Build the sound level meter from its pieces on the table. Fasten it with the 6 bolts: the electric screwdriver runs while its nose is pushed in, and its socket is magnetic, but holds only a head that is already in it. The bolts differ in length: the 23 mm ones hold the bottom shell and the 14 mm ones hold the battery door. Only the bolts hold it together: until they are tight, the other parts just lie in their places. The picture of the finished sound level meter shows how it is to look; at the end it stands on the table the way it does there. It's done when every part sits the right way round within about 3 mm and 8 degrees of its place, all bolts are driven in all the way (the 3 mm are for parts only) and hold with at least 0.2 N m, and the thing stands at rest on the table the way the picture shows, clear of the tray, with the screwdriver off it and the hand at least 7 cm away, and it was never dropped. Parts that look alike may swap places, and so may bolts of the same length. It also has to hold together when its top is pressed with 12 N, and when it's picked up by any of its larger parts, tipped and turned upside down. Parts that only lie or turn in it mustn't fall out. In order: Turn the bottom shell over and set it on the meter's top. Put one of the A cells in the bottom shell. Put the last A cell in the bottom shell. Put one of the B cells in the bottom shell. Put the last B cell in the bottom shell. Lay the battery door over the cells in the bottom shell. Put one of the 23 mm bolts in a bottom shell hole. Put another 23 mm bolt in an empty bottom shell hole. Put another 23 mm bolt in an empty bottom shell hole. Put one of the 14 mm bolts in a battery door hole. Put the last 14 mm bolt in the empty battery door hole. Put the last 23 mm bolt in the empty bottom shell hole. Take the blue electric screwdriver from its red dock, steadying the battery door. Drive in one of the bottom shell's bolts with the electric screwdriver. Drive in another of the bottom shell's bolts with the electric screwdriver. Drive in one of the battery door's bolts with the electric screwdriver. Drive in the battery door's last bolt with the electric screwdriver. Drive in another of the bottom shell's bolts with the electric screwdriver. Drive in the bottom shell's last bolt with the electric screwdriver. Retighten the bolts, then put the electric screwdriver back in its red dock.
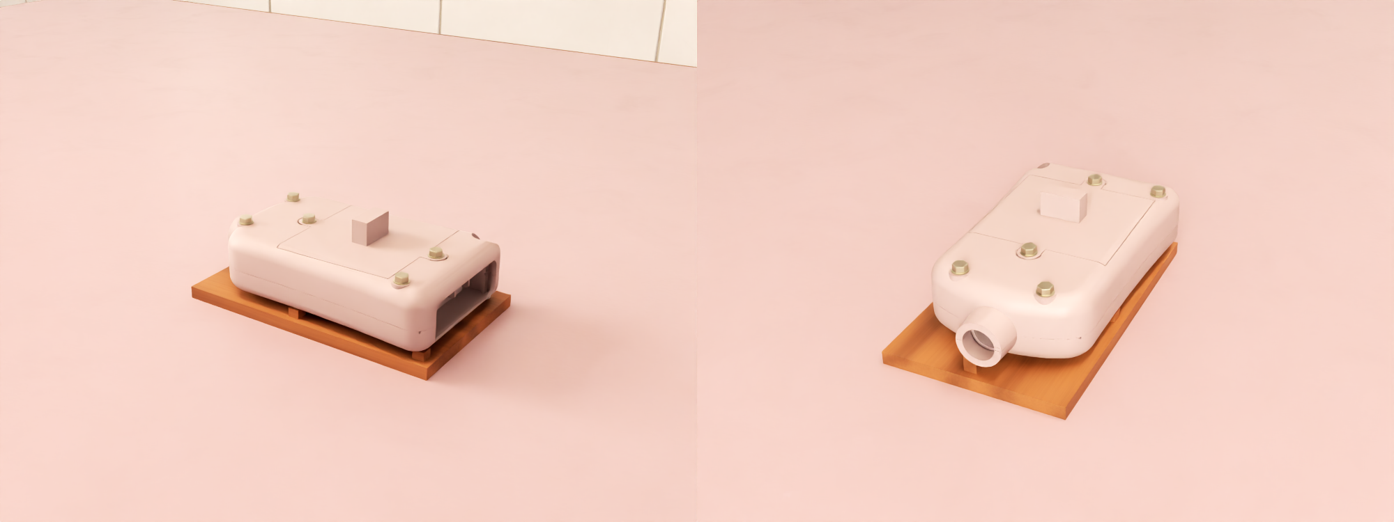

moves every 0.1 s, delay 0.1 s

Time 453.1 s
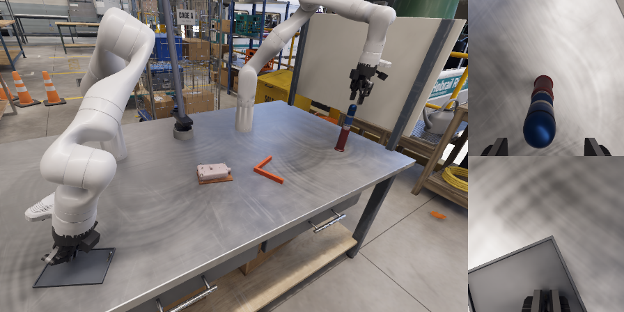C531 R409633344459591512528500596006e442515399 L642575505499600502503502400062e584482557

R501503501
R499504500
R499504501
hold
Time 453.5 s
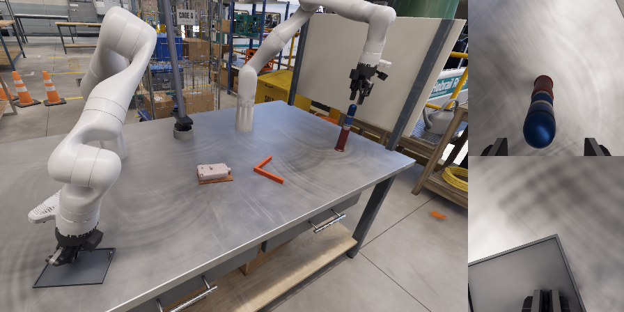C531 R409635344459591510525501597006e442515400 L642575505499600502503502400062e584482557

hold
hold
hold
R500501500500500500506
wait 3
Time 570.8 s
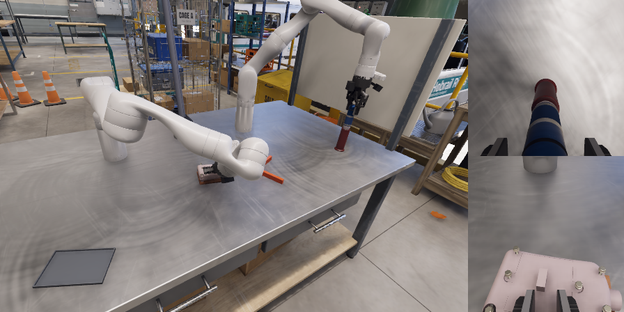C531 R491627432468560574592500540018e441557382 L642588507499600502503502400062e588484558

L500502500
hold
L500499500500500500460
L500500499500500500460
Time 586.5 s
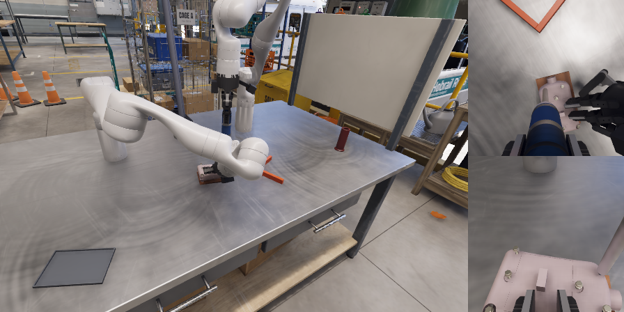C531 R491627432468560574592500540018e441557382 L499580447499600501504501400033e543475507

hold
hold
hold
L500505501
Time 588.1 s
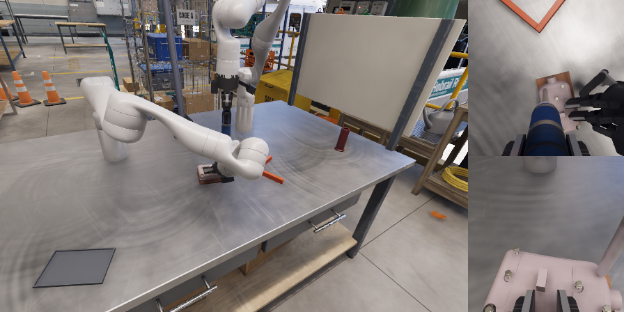C531 R491627432468560574592500540018e441557382 L499580447499600501504501400033e543475507

L500504500
hold
hold
hold
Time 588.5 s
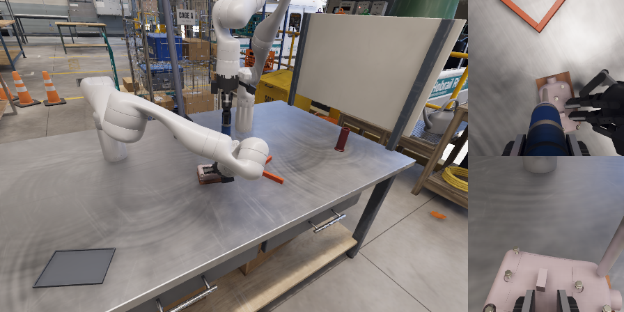C531 R491627432468560574592500540018e441557382 L499581447500600501504501400033e543475507

hold
L501504501
hold
L500505501
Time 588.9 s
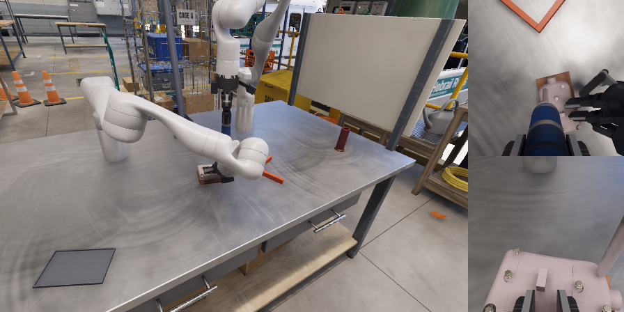C531 R491627432468560574592500540018e441557382 L499581447499600501504501400033e543475507

hold
hold
L501504500
hold
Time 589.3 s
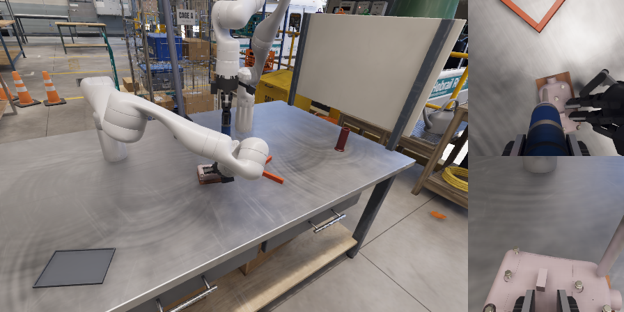C531 R491627432468560574592500540018e441557382 L499581447500600501503501400033e543475507

hold
hold
L500504501
hold
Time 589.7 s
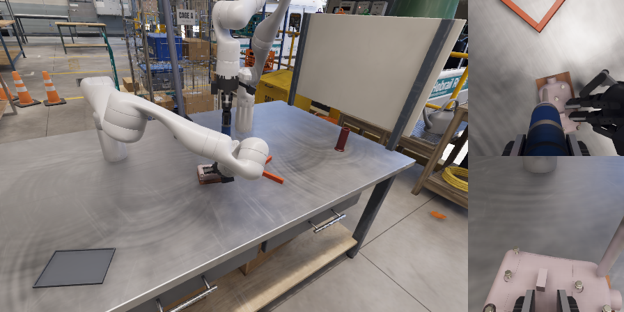C531 R491627432468560574592500540018e441557382 L499581446500600501503501400033e543475507

hold
hold
hold
hold
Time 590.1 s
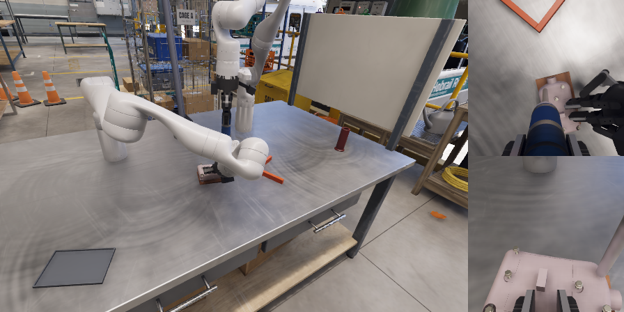C531 R491627432468560574592500540018e441557382 L499581447500600501504501400033e543475507

hold
L501504500
hold
hold
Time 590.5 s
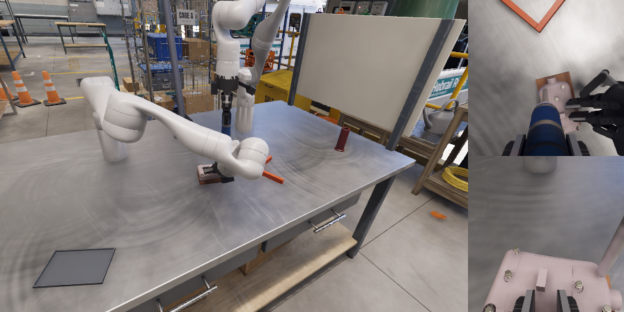C531 R491627432468560574592500540018e441557382 L499581447500600501503501400033e543475507

hold
L501504501
hold
hold
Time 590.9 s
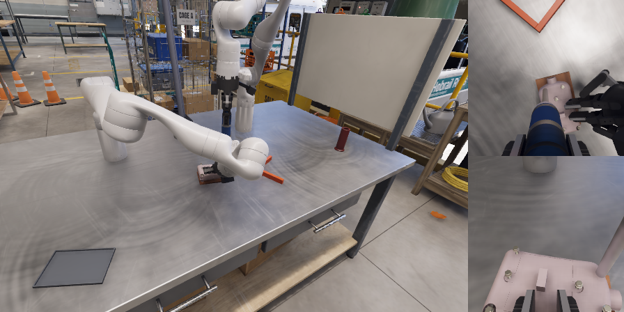C531 R491627432468560574592500540018e441557382 L499581446499600501503501400033e543475507

hold
hold
hold
hold
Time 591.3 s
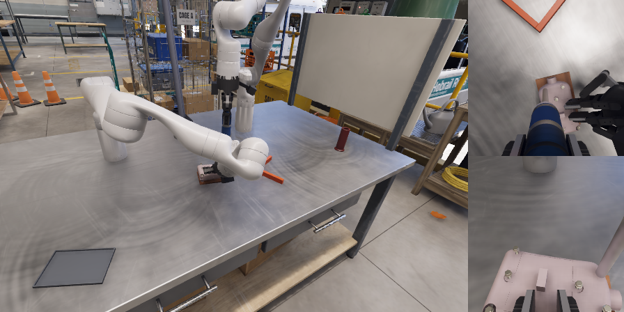C531 R491627432468560574592500540018e441557382 L499581447499600501504501400033e543475507

hold
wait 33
L500502500
L500498500
L500495500
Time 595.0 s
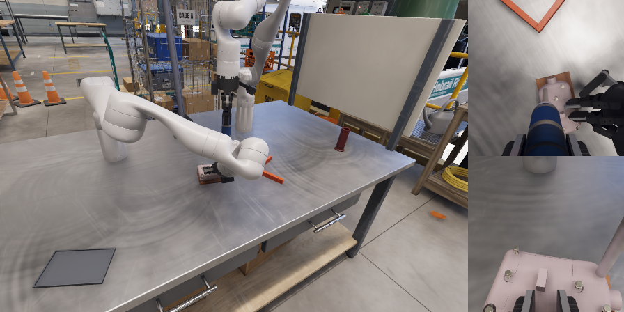C531 R491627432468560574592500540018e441557382 L499581446500600501504501400033e543475507

L500494500
L500490499
L500489497
L502491492
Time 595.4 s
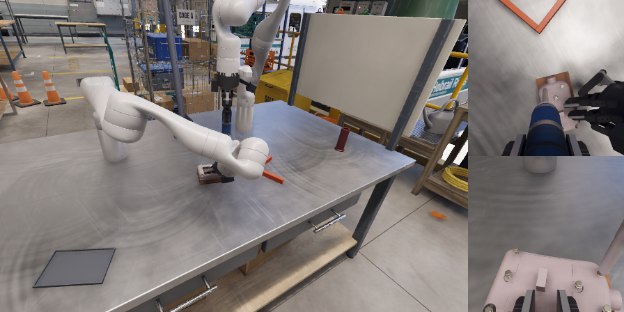C531 R491627432468560574592500540018e441557382 L499578446500600501503501400033e543475508

L504492486
L505495483
L504498485
L503501489
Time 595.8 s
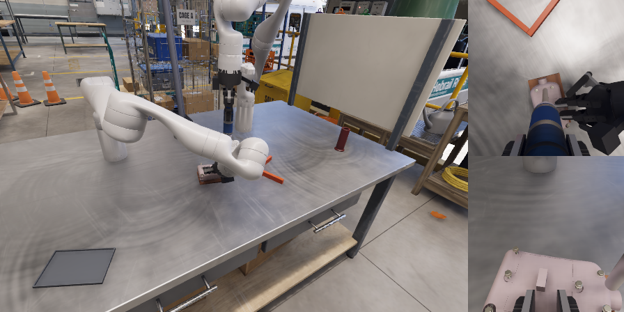C531 R491627432468560574592500540018e441557382 L501576441500600501504501400033e543476505

L501503492
L501503495
hold
hold
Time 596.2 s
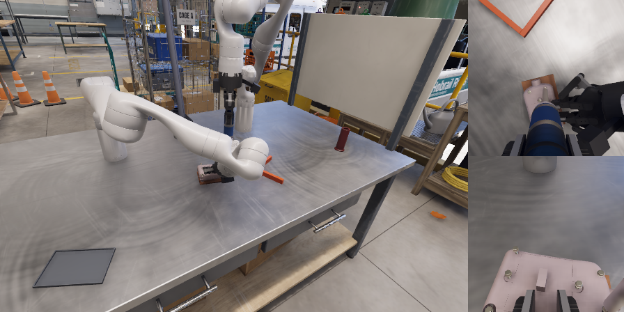C531 R491627432468560574592500540018e441557382 L501577437500600501503501400033e543478501

hold
hold
hold
hold
hold
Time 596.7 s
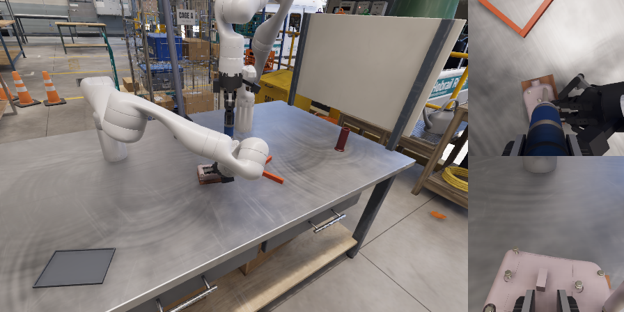C531 R491627432468560574592500540018e441557382 L501577438500600501503501400033e543478502

hold
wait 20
L500500500
L500502500
L501504501
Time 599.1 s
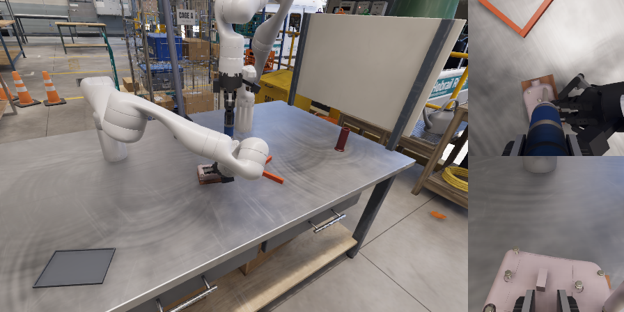C531 R491627432468560574592500540018e441557382 L501577438500600501503501400033e543478502

L501504501
L500502500
L499501500
L499502500
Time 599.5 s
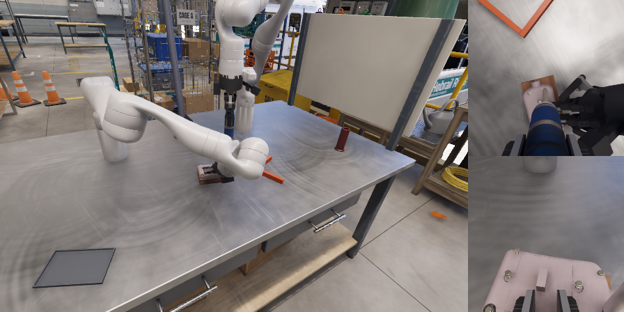C531 R491627432468560574592500540018e441557382 L501579438500600501504501400033e543478501

L500504500
L501505500
L501505500
L501505500
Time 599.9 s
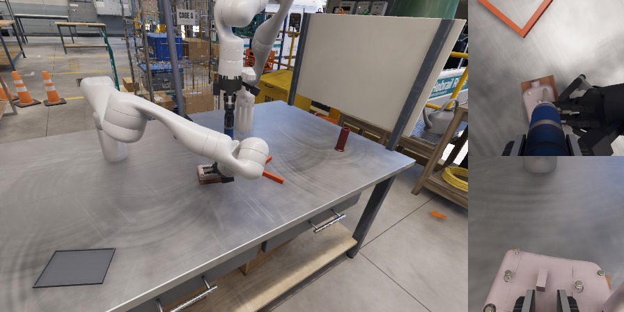C531 R491627432468560574592500540018e441557382 L501579438500600501503501400033e543479501

L502506501
hold
L501505501
hold
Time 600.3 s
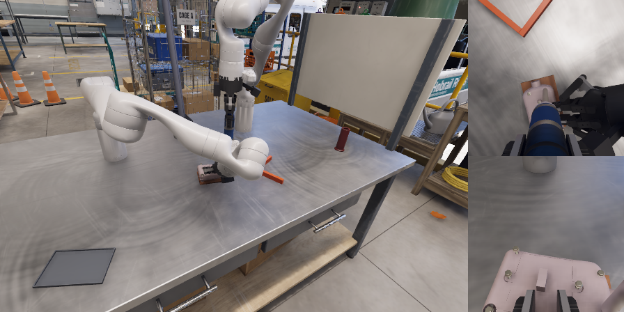C531 R491627432468560574592500540018e441557382 L501580438499600501503501400033e544479501

hold
hold
hold
hold
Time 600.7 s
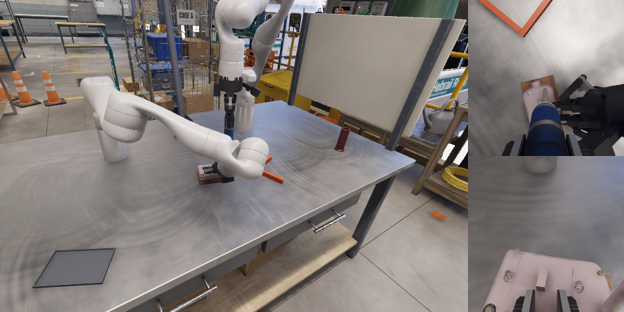C531 R491627432468560574592500540018e441557382 L501580438499600501504501400033e544479501

L500505501
hold
hold
hold
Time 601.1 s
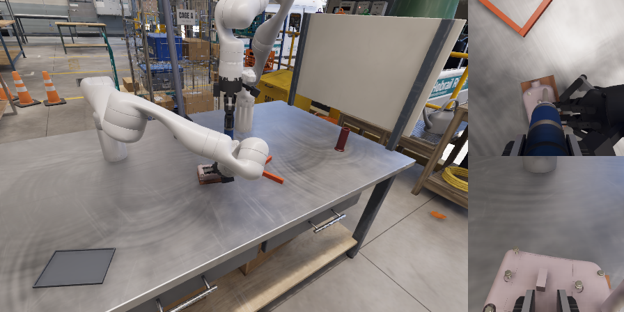C531 R491627432468560574592500540018e441557382 L501580438500600501504501400033e543479501

hold
hold
hold
hold
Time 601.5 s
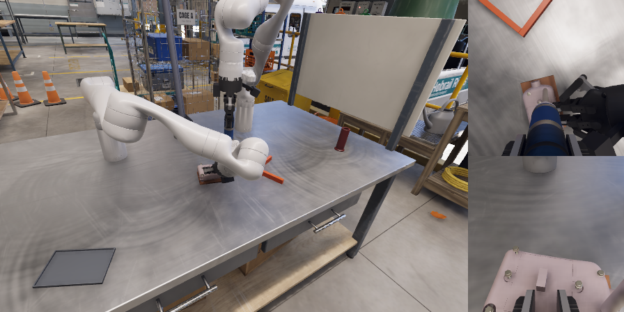C531 R491627432468560574592500540018e441557382 L501580438500600501504501400033e544479501

L500504501
hold
hold
L501504501
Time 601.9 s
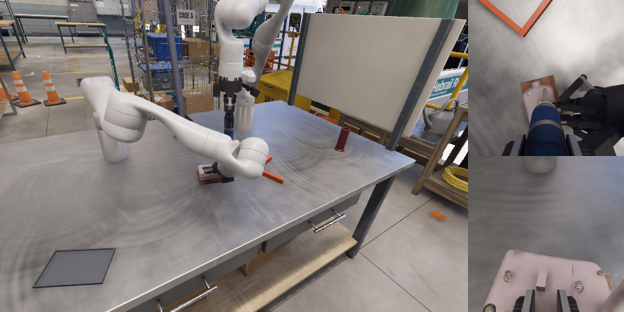C531 R491627432468560574592500540018e441557382 L501580438500600501504501400033e543478501

hold
hold
L501504500
hold
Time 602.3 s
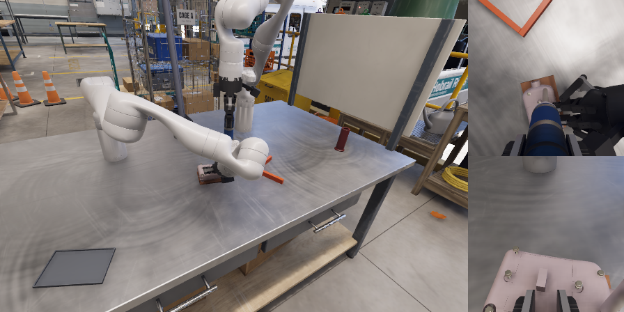C531 R491627432468560574592500540018e441557382 L501580438500600501504501400033e544479501

hold
L501505501
hold
L501504501
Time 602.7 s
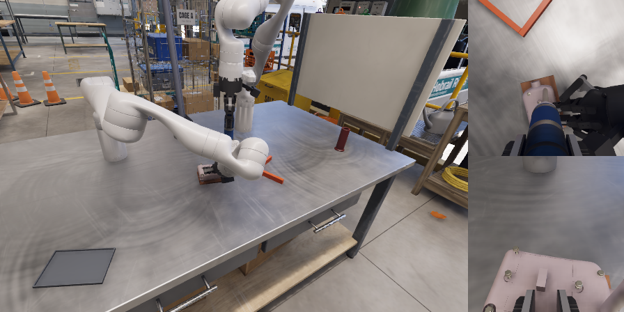C531 R491627432468560574592500540018e441557382 L501581438500600501503501400033e544479501

hold
hold
hold
hold
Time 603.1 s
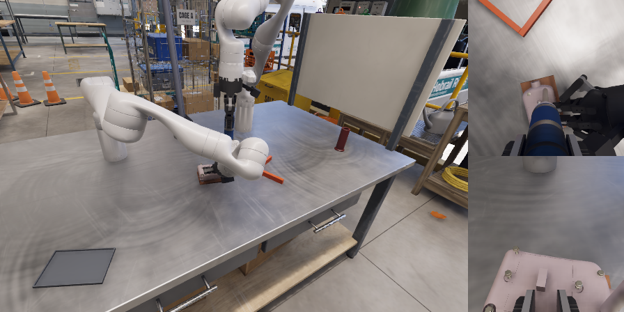C531 R491627432468560574592500540018e441557382 L501581438500600501504501400033e544479501

hold
hold
hold
L500504500
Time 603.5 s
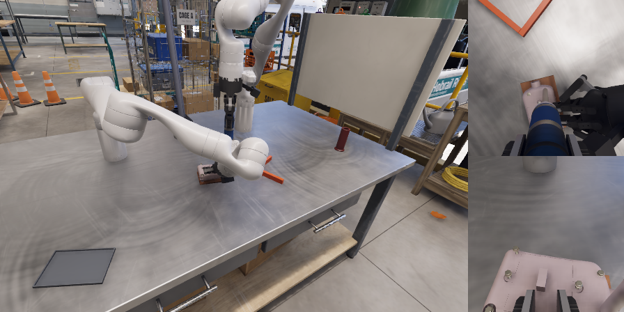C531 R491627432468560574592500540018e441557382 L501581438500600501504501400033e544479501

hold
hold
L501505501
hold
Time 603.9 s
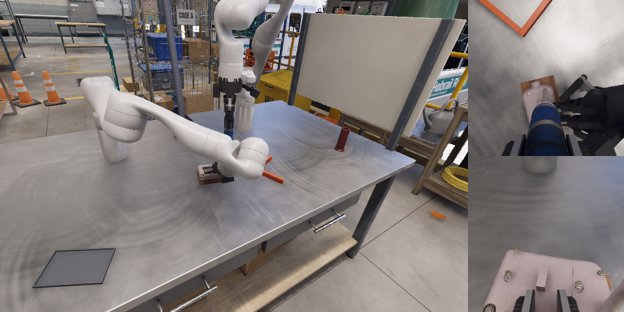C531 R491627432468560574592500540018e441557382 L501581438500600501504501400033e543479501

hold
hold
hold
hold
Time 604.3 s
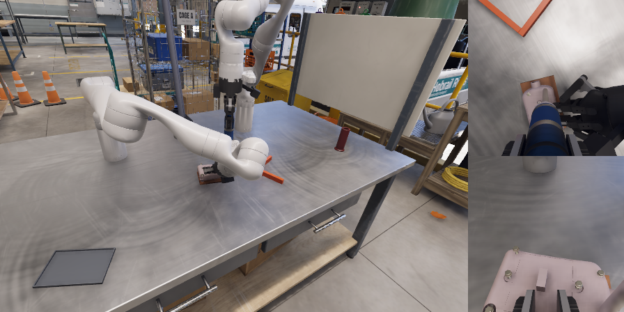C531 R491627432468560574592500540018e441557382 L501581438500600501504501400033e544479501

hold
hold
L501504501
hold
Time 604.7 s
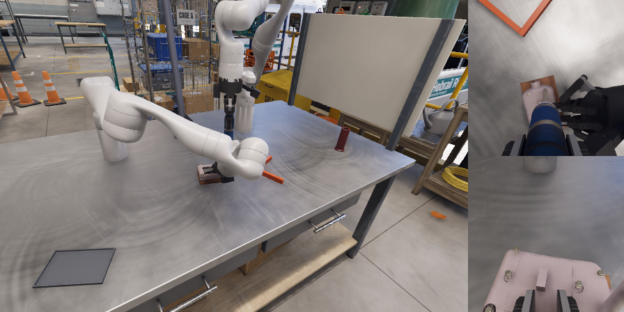C531 R491627432468560574592500540018e441557382 L501581438500600501504501400033e544479501

L501504500
L501505500
hold
hold
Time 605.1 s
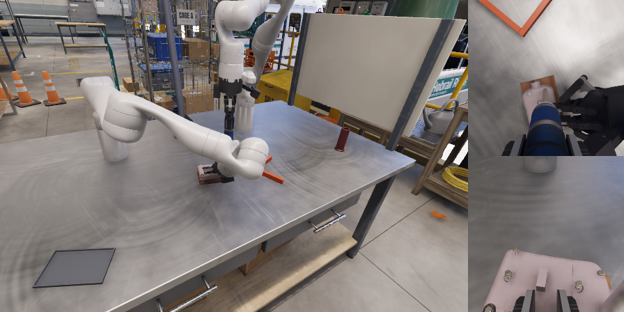C531 R491627432468560574592500540018e441557382 L501581438499600501504501400033e544479501

R499509500499500500500
hold
hold
L500504501
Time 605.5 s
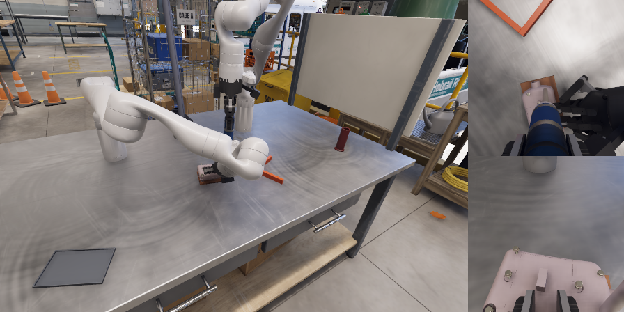C531 R491627432468560574592500540018e441557382 L501581438500600501504501400033e544479501

hold
hold
L501504501
hold
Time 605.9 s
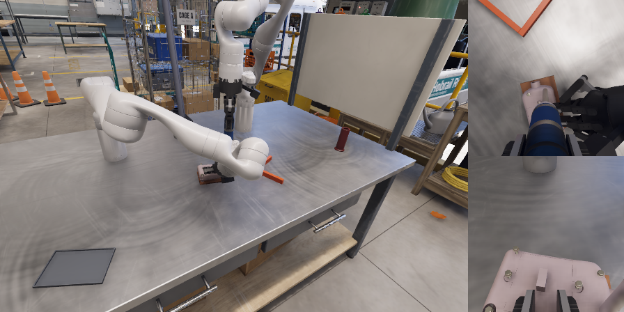C531 R491627432468560574592500540018e441557382 L501581438500600501504501400033e544479501

hold
hold
hold
hold
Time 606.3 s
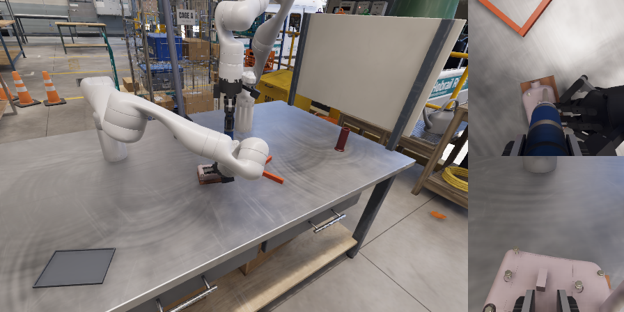C531 R491627432468560574592500540018e441557382 L501581438500600501504501400033e544479501

hold
L500502500
L500498499
L500495499
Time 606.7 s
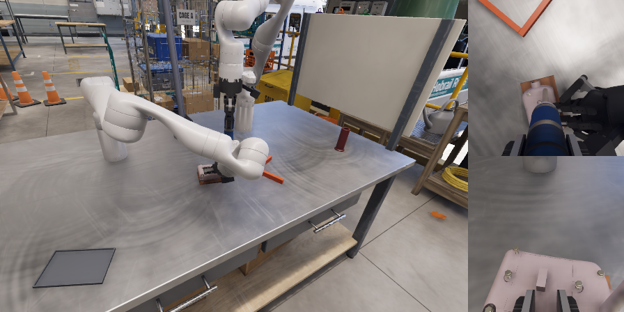C531 R491627432468560574592500540018e441557382 L501581438500600501504501400033e543479501

L501493499
L498489500
L494487502
L489490504
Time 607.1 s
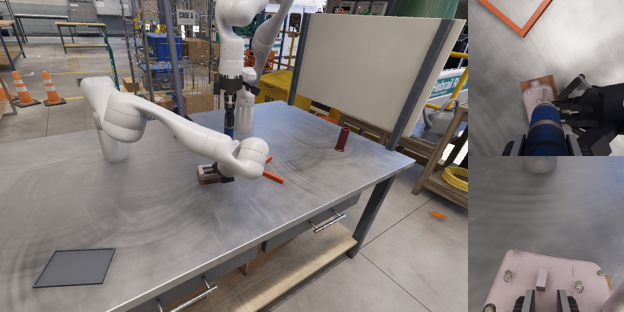C531 R491627432468560574592500540018e441557382 L500577438500600501503501400033e543478502

L487493504
L487498506e498500499
L490502506
L494504503
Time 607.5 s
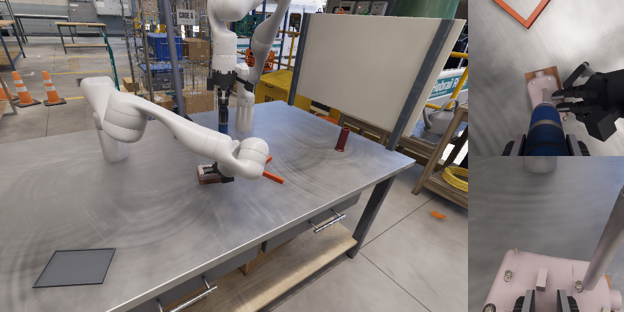C531 R491627432468560574592500540018e441557382 L495576440500600501503501400033e541478502

hold
hold
hold
hold
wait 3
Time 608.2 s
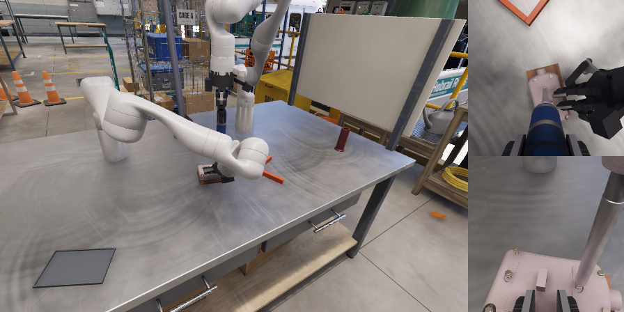C531 R491627432468560574592500540018e441557382 L495577440500600501503501400033e541478501

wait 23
L500501500
L500503501
L500505501
L500504501
L501503501
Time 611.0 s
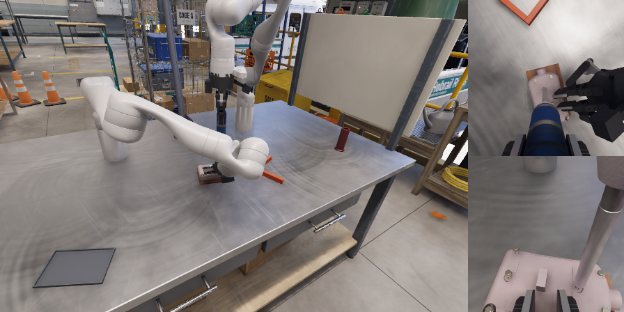C531 R491627432468560574592500540018e441557382 L494579441500600501503501400033e541478501

L501502501
L501502501
L500503500
L500504500
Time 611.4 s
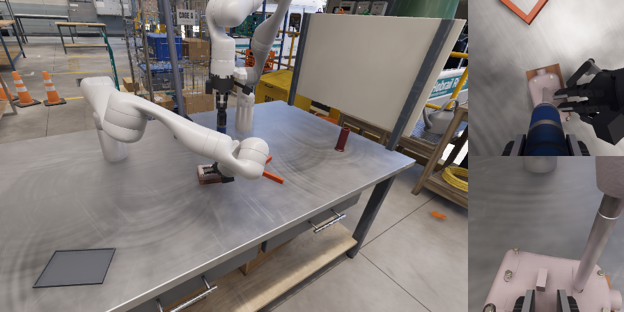C531 R491627432468560574592500540018e441557382 L495579441499600501503501400033e542478501

L500505499
L500506500
hold
hold
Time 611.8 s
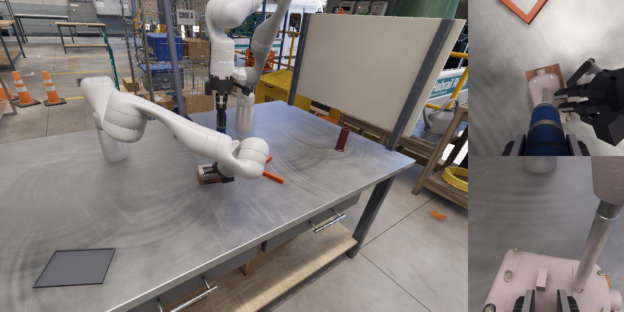C531 R491627432468560573592500540018e441557382 L494580441500600501503501400033e541478501

hold
L501504500
hold
hold
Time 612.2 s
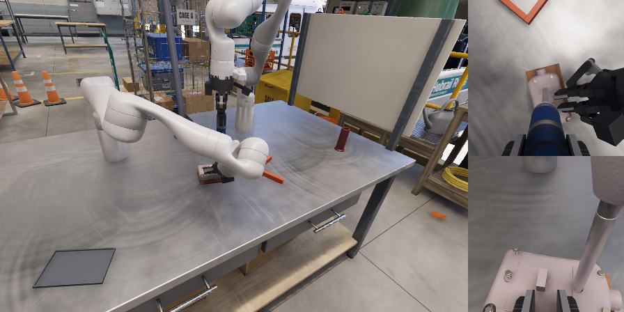C531 R491627432468560573592500540018e441557382 L494580441500600501503501400033e541478501

hold
L501505501
hold
hold
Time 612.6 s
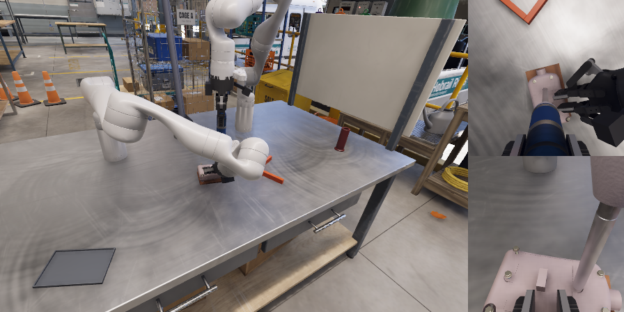C531 R491626432468560574592500540018e441557382 L495580441500600501503501400033e541478501

L501504501
hold
hold
hold
